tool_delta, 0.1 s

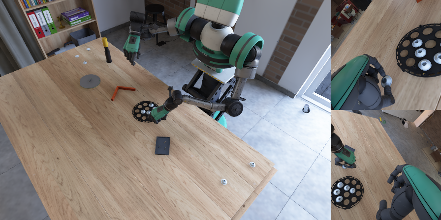R -148 680 938, 0 100 0, -26 0 -97, 26, tips 16 18 107, 17 76 108, 6 44 74, -10 40 66, -21 39 60. L -32 966 760, 0 100 0, 99 0 16, 14, tips 17 -27 106, 17 -67 108, 6 -45 65, -10 -42 57, -22 -41 52. Base. Camera 1774, 1 75 66, 100 -1 0

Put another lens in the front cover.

R500500500500500500501t500499500m500500500l500500500 L537462501501500501486t500496499i501504498m500500501r500500500l500500500 B500500500
